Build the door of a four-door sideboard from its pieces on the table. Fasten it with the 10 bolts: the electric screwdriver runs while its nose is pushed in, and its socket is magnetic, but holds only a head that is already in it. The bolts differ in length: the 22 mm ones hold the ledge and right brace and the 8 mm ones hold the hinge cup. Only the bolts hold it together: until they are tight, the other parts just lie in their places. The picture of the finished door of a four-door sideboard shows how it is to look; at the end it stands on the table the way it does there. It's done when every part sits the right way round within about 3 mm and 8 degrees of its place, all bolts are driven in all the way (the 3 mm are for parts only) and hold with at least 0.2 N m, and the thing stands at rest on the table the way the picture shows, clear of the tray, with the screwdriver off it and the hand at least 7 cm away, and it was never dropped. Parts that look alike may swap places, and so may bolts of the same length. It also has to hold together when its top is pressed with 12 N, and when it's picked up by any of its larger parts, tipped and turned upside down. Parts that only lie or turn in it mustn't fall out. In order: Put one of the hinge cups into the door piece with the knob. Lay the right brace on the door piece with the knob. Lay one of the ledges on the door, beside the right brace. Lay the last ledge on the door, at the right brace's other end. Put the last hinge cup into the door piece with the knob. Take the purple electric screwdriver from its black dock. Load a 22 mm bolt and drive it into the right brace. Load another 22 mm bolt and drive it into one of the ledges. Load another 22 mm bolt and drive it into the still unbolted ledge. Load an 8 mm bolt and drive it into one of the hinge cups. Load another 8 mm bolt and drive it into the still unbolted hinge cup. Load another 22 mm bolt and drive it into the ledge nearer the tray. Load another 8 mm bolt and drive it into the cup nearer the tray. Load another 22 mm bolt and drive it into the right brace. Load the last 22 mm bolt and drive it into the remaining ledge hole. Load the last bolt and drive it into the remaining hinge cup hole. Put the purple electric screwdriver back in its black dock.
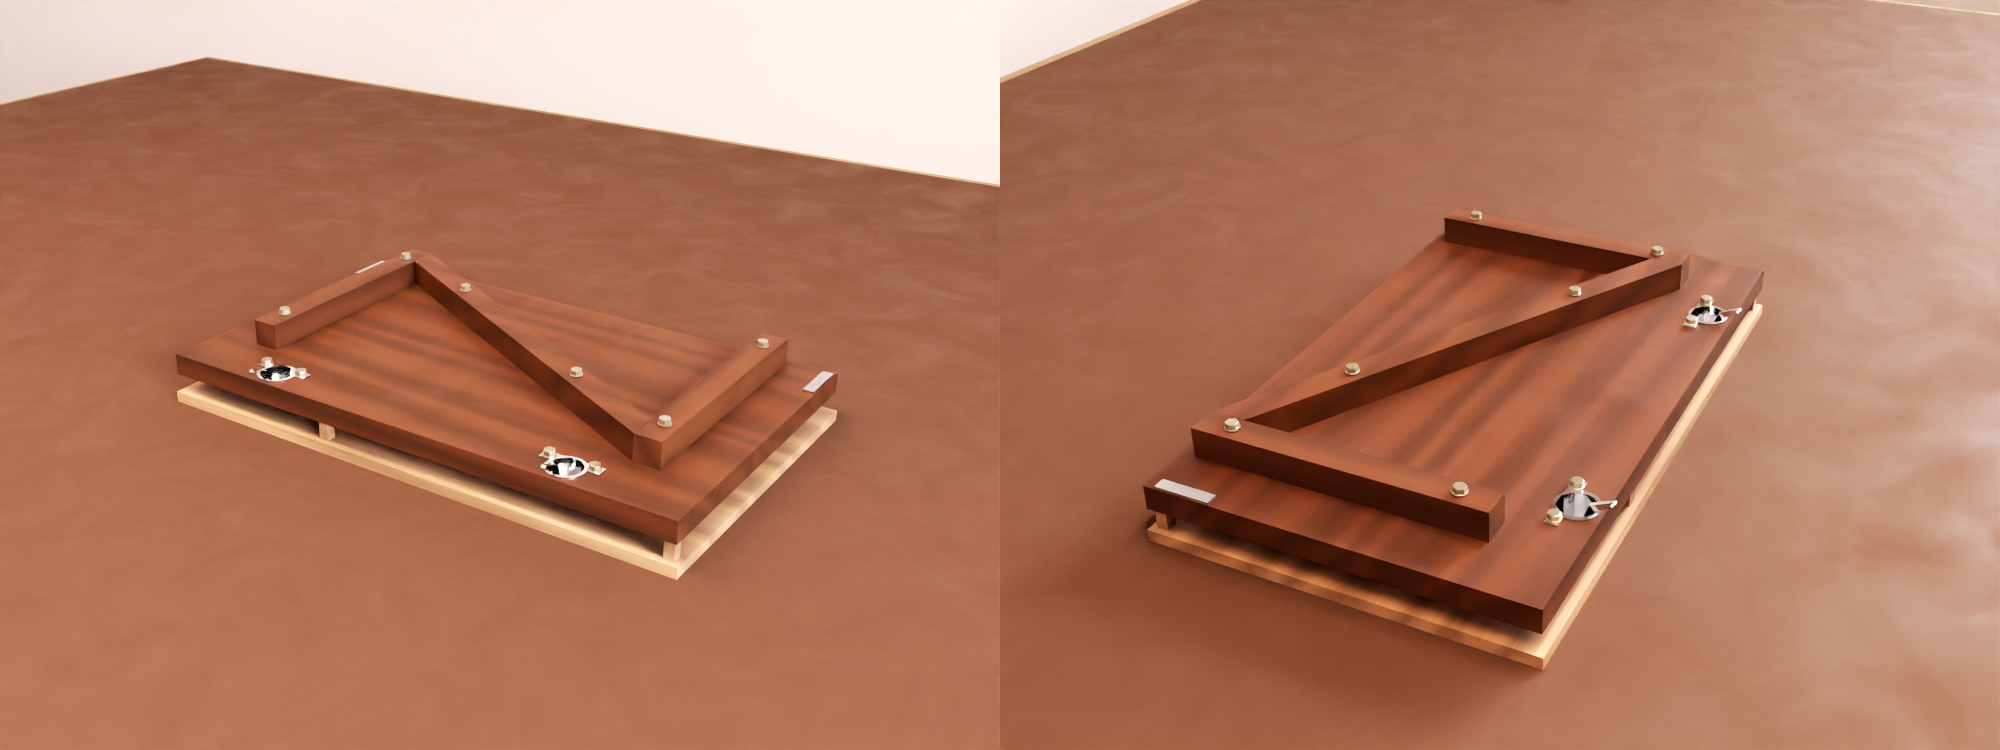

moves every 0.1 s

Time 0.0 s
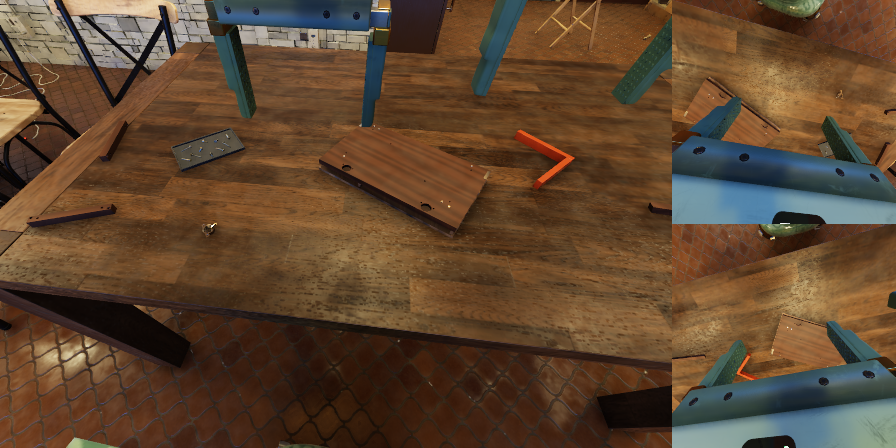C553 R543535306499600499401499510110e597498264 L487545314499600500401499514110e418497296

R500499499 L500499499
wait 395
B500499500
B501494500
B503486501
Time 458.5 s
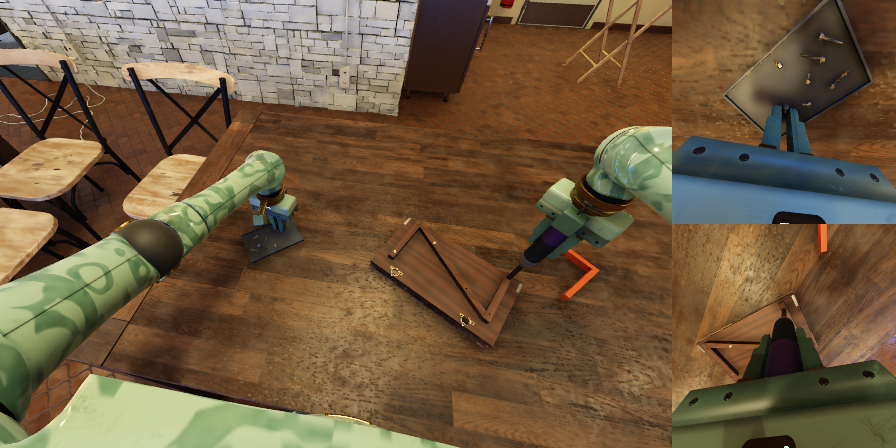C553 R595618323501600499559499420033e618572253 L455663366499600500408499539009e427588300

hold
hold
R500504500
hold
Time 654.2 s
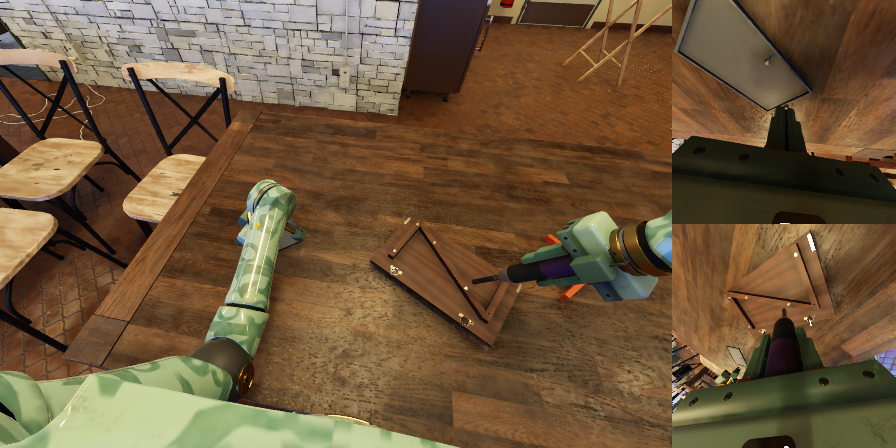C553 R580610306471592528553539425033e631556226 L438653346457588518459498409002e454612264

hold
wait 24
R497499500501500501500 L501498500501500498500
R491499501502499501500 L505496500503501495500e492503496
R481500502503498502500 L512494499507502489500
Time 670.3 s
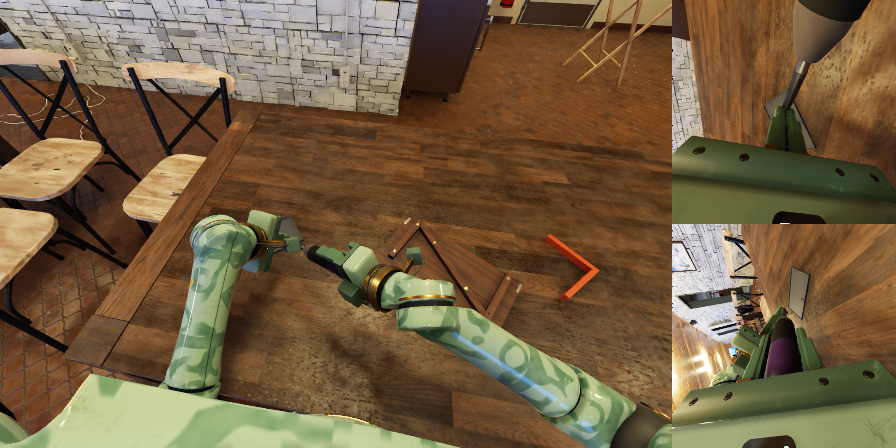C553 R490617316437548561544587477033e585608245 L464638339526578557473563427002e441619239

hold
hold
R500499500
R501498499 L499499499
R504497497500500500500 L498497497
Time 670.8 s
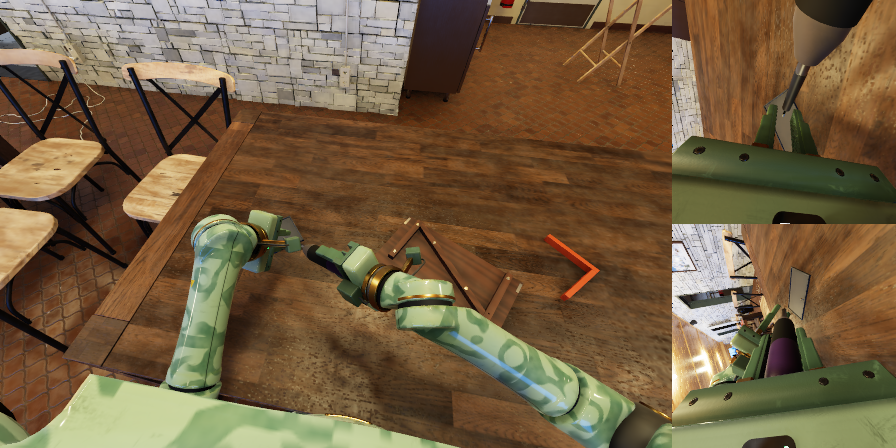C553 R490617316437548562544587478033e585608245 L465638339526578557473563427020e441619239

R510495495498500499500 L497494495500501500492
R521492492495501497500 L496491493501504503500
R533491492491502495500 L495493494501509507500
R543491492487503492500e529480506 L496498497501516512500
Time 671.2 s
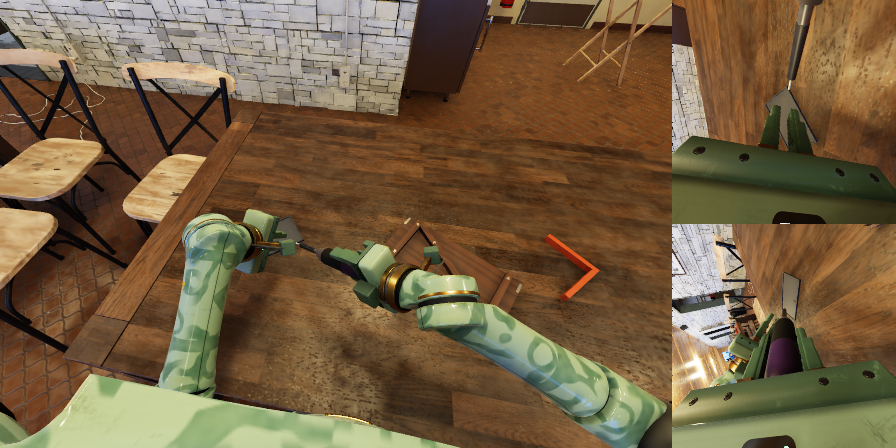C553 R499615314441556558548582470033e593604246 L463635336527578556465562430012e439619239

R549491492485503490500 L496503501502521516500
R552491492484504490500 L497506504503524518500
R554490492484504490500 L497507504502525519500
R554489492484504489500 L497507504502526519500e473496521
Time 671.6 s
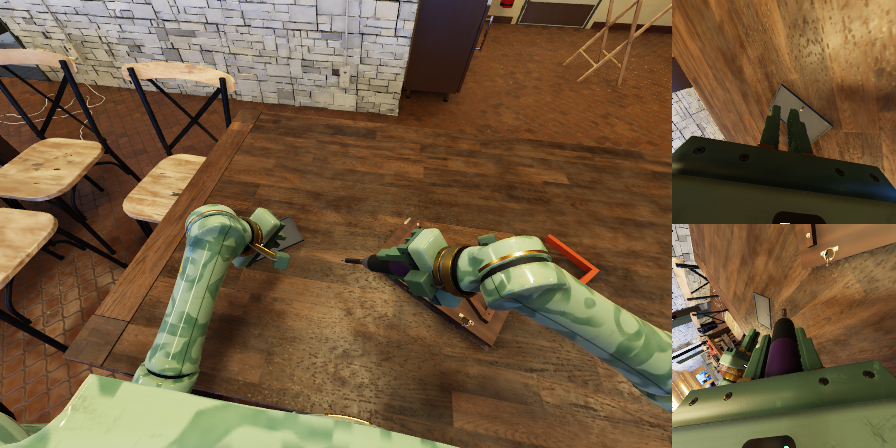C553 R521612310454577545558564450033e607591249 L461637338523583550429550450012e429618245

R554488493484505488500 L497508504502527518500
R554488492484505488500 L497508503501528517500
R554488491484505488500 L497507504501528516500
R554487491485506487500 L497507504501528516500
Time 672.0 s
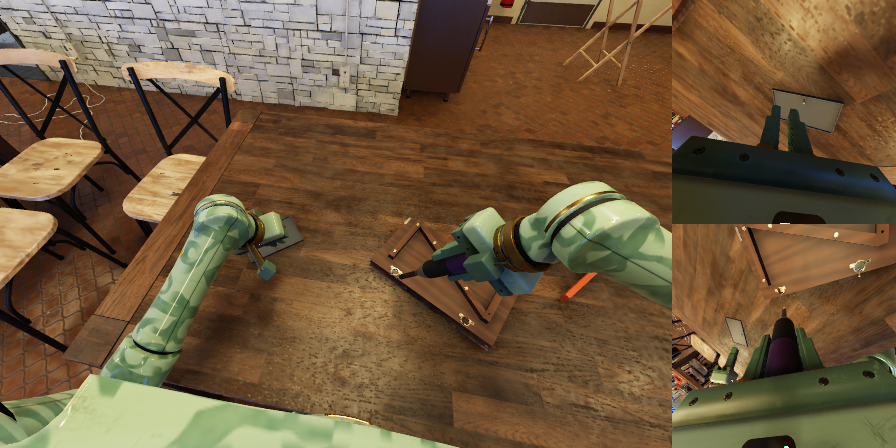C553 R544608307471592527563539433033e619574250 L460640340520588543405528487012e418615254

R554486491485506486500 L497507504500528515500
R554486490485506487500 L497507504500528515500
R551489491487506488500 L497508504500529514500
R544494493489505489500 L497508504500529513500
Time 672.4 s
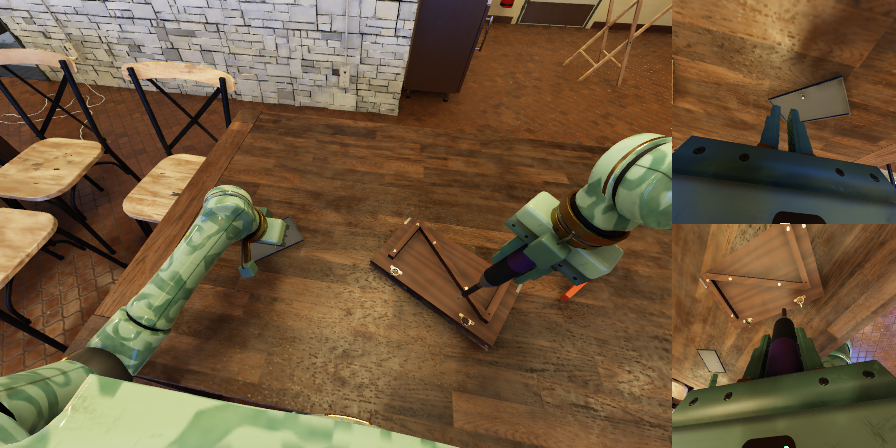C553 R567603303492599508562511422033e625560249 L460643343516592536404506529012e411611263

R533501495491503491500 L496507504500529513500
R520508497495502495500 L496507504500530513500
R509512498498501498500 L497507503499530512500
R503510499 L498507503499530511500
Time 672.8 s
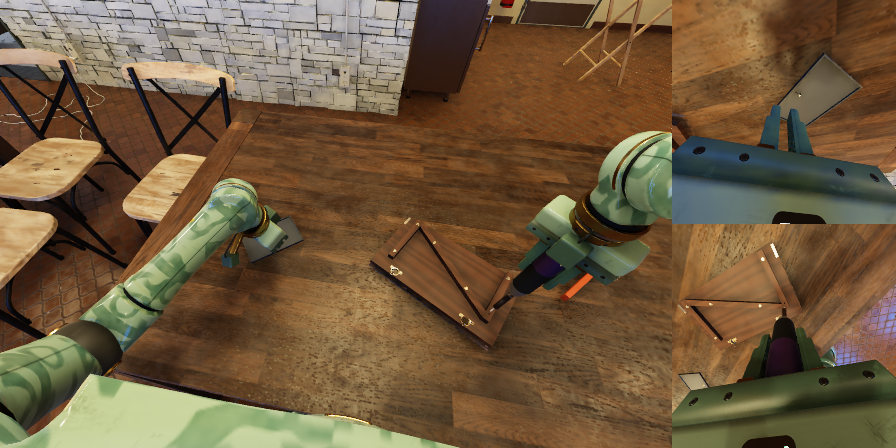C553 R576607302500600499560499420033e626559247 L459647344513595528427489568012e407606270

R501506500 L498507504499530511500
L496507504498531510500
L496507504498531509500
L497507503498531509500
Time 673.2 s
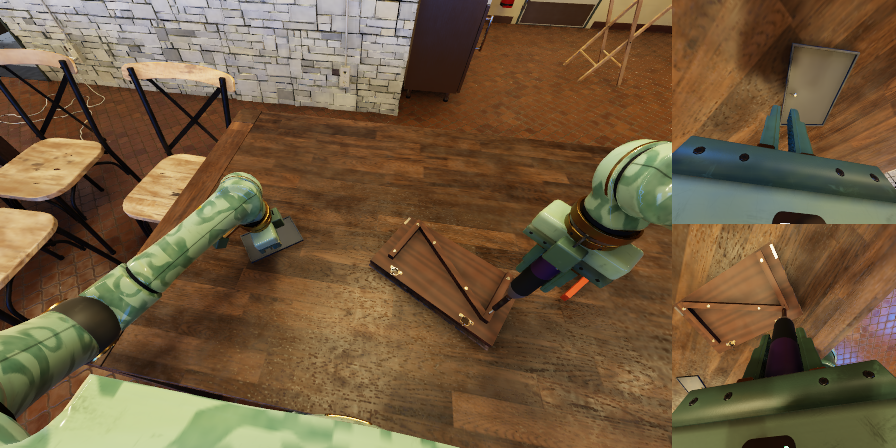C553 R577609302500600499560499420033e626559247 L459651346509597521467483593012e406602277

L497506503498531509500
L497505504497531508500
L497506504497531507500
L497507504496531506500e506495510
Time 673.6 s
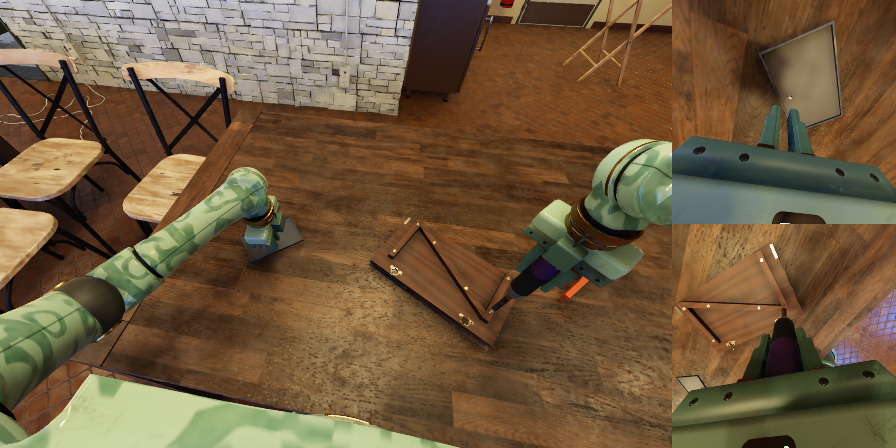C553 R577609302500600499560499420033e626559247 L458654347505599513515486598012e407598282

L496507504496532505500
L497506504496532505500
L497506503496531504500
L497506503496529503500
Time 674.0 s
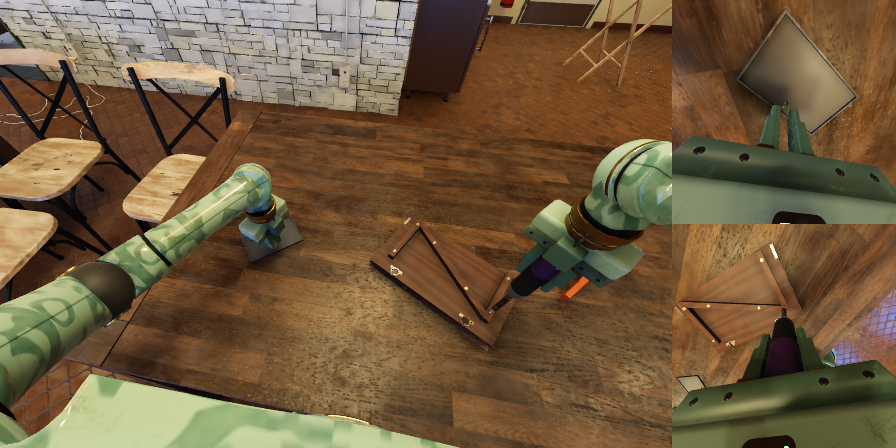C553 R577609302500600499560499420033e626559247 L457657348502600505559495580012e410596287

L498505503497525503500
L498503503498518502500
L499502501499510501500
R499499499 L500501500500504500500
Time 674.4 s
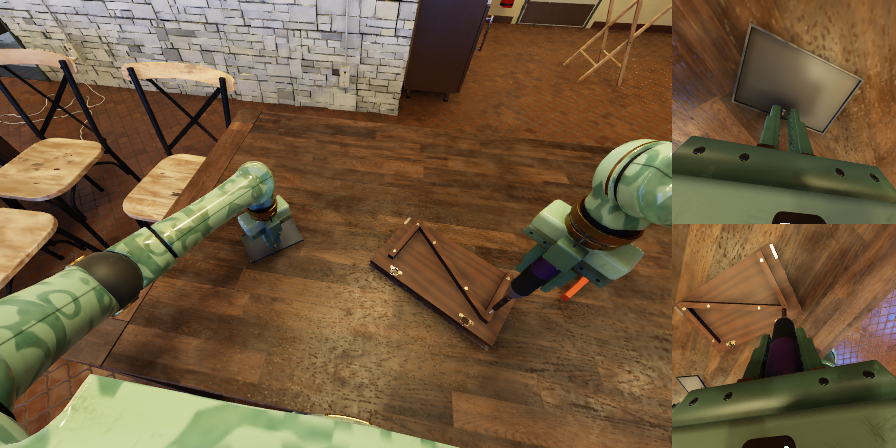C553 R577609302500600499560499420033e626559247 L456659348500600500579500561012e412595290

L500500500500501500500
hold
hold
hold
hold
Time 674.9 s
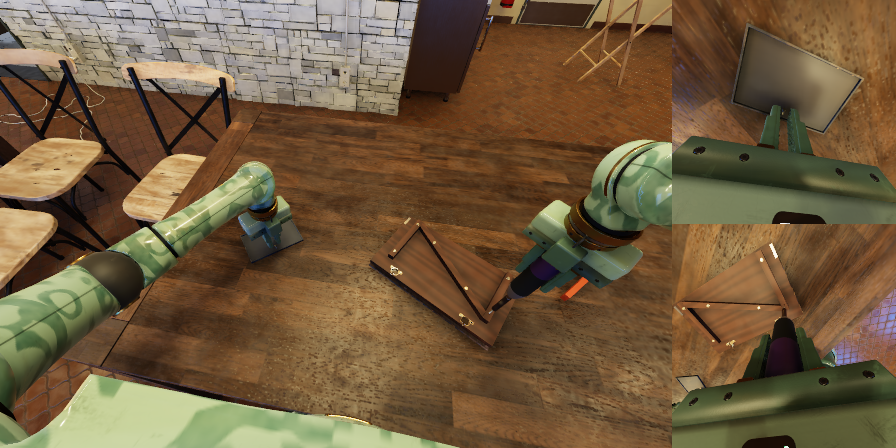C553 R576609302500600499560499420033e626560247 L456659348500600500580500560012e413595290

hold
hold
hold
hold
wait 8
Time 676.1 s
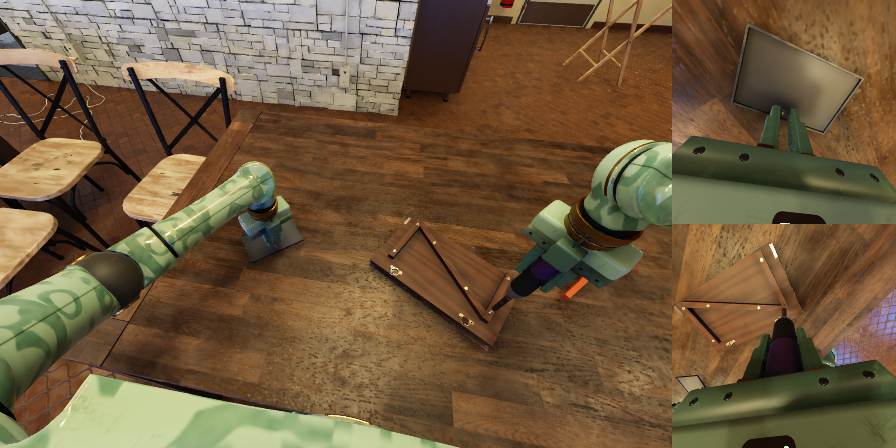C553 R576609302500600499560499420033e626560247 L456659348500600500580500560012e413595290

hold
hold
hold
hold
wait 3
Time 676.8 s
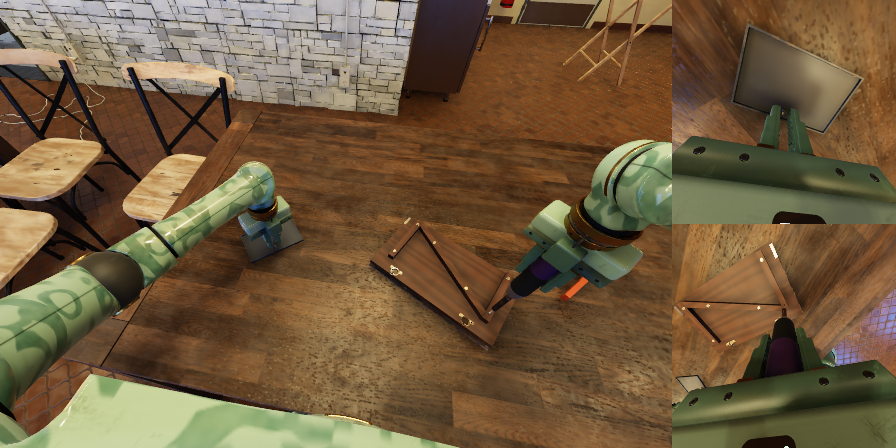C553 R576609302500600499560499420033e626560247 L456659348500600500580500560012e413595290

hold
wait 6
R501499500
R502500500
R502501501
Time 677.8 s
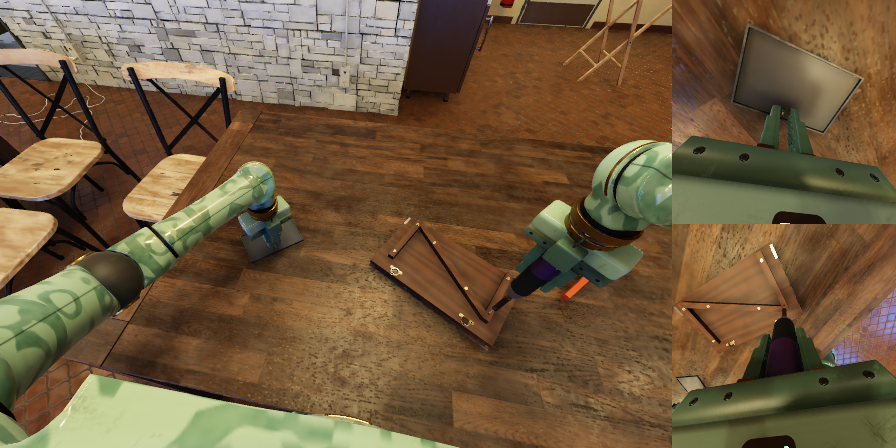C553 R577609302500600499560499420033e626560247 L456659348500600500580500560012e413595290

R502502501
R502502500
R501501500
hold
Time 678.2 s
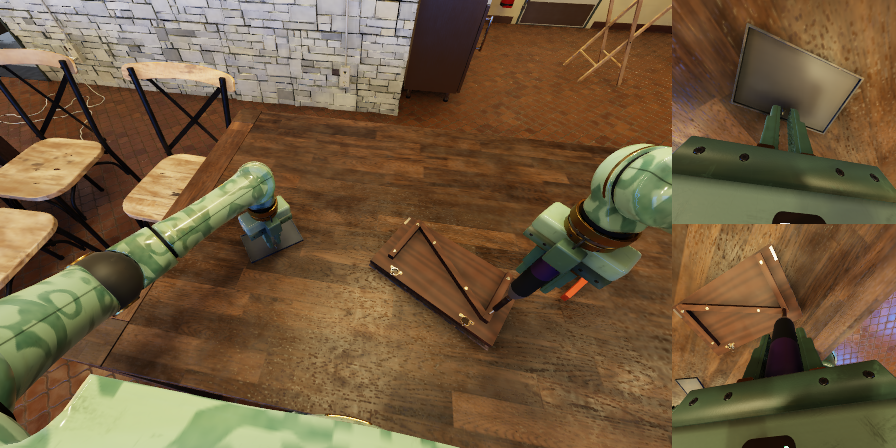C553 R578610302500600499560499420033e626560246 L456659348500600500580500560012e413595290

hold
hold
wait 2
R500499499
R500502499
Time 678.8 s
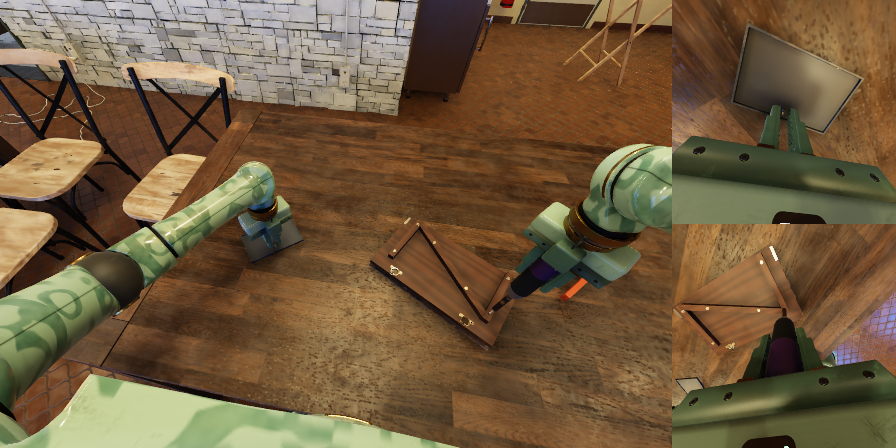C553 R578610302500600499560499420033e626560246 L456659348500600500580500560012e413595290

R500504499
hold
hold
hold
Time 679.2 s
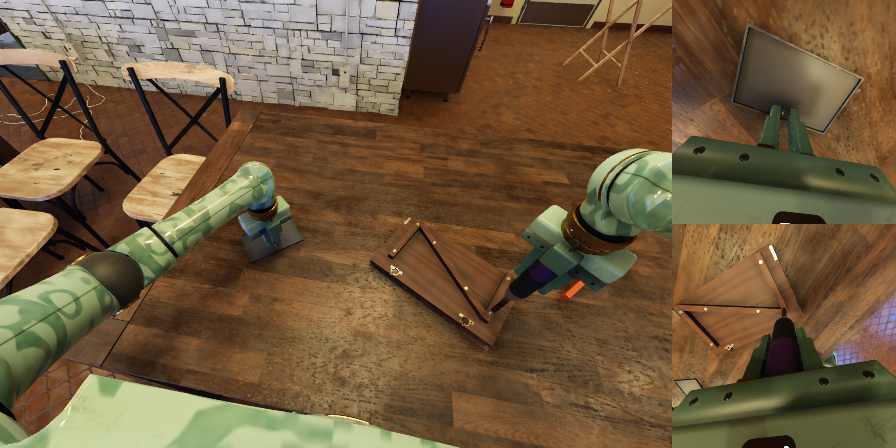C553 R578612302500600499560499420033e626561246 L456659348500600500580500560012e413595290

hold
hold
R500500500
R500502500
R499503500
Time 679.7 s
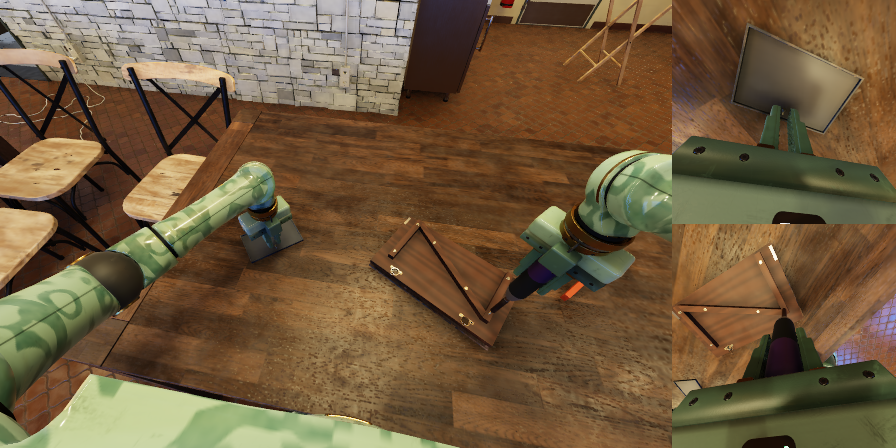C553 R578613302500600499560499420033e625561246 L456659348500600500580500560012e413595290

R499502499
R500502499
R500502499
R500502500
